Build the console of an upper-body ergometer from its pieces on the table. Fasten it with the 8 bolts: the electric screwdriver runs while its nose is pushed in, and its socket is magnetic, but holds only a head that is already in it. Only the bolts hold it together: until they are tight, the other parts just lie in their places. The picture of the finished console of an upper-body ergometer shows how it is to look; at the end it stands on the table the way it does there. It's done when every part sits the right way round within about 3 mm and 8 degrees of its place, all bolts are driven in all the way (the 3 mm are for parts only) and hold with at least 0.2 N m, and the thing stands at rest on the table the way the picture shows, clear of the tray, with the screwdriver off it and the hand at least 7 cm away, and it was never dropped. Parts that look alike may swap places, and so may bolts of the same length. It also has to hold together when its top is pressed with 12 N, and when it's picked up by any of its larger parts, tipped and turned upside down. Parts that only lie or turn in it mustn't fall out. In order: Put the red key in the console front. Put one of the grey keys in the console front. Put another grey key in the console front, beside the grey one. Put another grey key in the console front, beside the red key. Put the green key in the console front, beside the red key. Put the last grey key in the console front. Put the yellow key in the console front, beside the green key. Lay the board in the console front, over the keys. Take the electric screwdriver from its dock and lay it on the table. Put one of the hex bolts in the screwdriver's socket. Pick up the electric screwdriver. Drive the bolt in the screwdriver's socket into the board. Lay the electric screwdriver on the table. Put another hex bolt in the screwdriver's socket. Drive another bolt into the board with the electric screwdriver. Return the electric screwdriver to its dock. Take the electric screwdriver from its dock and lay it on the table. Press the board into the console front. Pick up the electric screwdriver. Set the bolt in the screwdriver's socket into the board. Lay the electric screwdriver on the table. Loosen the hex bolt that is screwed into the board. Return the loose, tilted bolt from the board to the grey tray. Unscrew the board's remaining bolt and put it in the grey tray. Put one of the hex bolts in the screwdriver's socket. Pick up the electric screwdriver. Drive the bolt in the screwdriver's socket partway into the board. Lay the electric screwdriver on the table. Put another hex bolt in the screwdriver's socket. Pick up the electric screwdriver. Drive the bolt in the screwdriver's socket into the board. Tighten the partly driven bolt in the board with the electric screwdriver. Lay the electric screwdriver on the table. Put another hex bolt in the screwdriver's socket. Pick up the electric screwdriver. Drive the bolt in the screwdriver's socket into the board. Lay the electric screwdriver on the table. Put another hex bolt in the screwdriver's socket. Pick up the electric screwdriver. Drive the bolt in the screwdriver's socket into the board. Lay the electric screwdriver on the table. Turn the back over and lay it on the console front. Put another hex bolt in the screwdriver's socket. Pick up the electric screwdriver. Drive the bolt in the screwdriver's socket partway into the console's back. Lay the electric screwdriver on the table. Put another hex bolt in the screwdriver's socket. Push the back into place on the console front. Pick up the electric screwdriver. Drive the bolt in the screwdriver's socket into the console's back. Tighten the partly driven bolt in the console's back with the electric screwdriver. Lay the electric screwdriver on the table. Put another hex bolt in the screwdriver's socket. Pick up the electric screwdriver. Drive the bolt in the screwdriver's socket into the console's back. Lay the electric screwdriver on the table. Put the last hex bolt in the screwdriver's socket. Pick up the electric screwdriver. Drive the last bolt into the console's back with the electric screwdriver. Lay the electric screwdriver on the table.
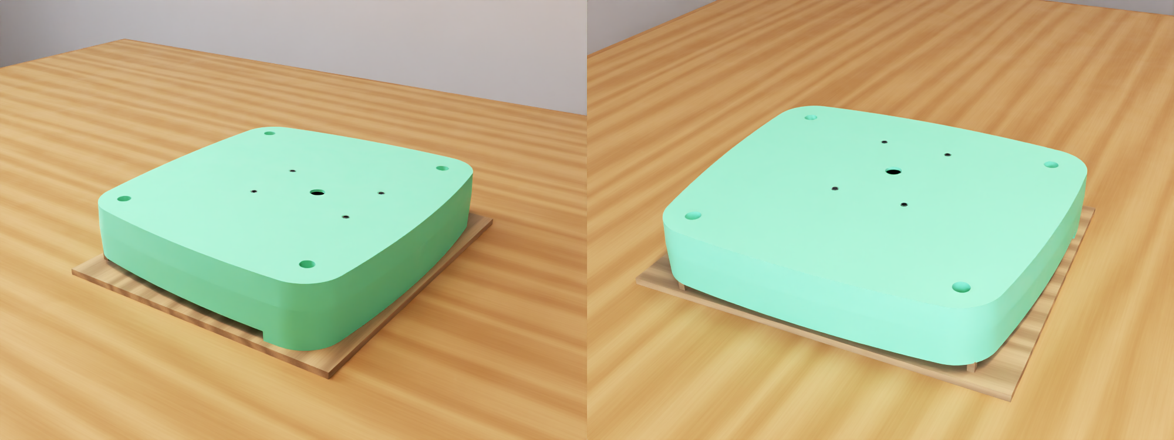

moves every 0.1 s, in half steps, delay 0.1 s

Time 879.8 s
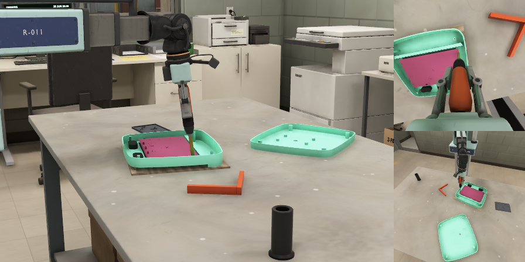C513 R492579632513599502508501400030e465520613

hold
hold
hold
hold
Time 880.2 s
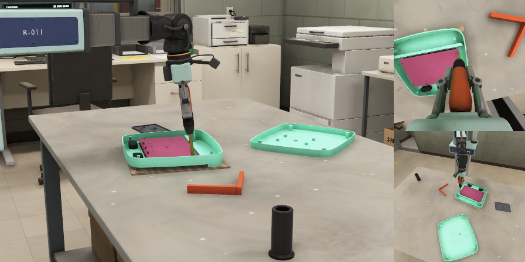C513 R492579632513599503508502400030e465520613

hold
hold
hold
hold
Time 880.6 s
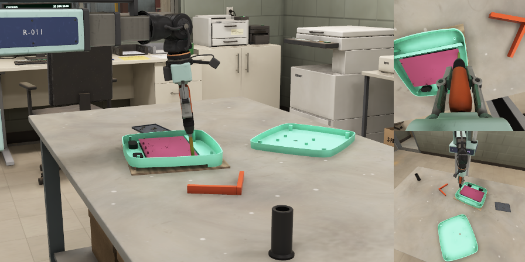C513 R492579631513599503508502400030e465520613

hold
hold
hold
hold
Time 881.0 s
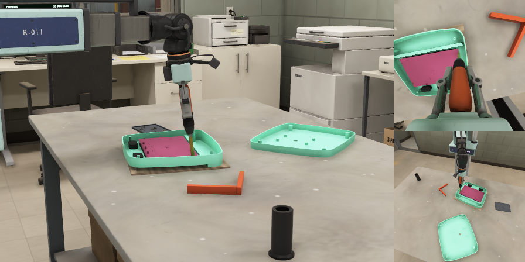C513 R492579631512599503508502400030e465520613

hold
hold
hold
hold
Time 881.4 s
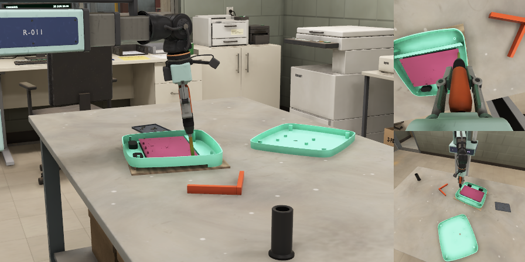C513 R492579632513599503508502400030e465520613

hold
hold
hold
hold
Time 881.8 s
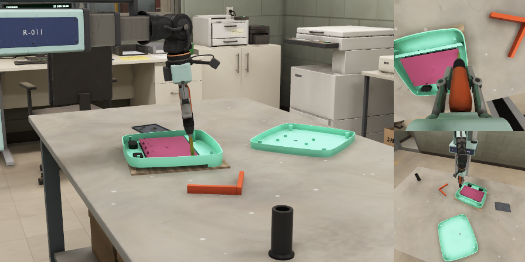C513 R492579631513599503508502400030e465520612

hold
hold
hold
hold
